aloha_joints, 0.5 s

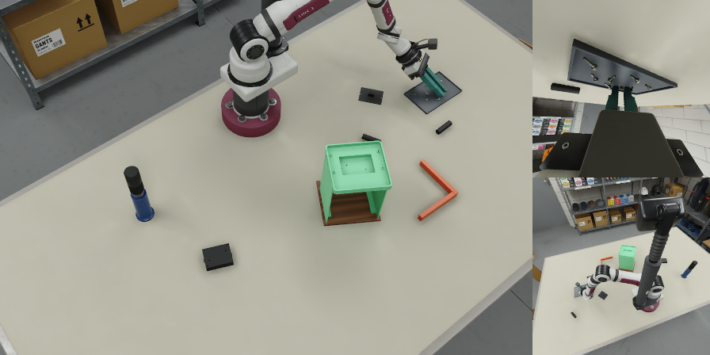R joints -74 59 97 -124 42 -40, 280 488 777, 67 37 -64, -48 88 0, 9. Camera 899 -643 2135, -43 33 -84, 61 79 0
[-1.285, 1.036, 1.686, -2.170, 0.735, -0.693, 0.11]

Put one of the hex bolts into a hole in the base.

[-1.284, 1.000, 1.700, -2.130, 0.729, -0.728, 0.00]
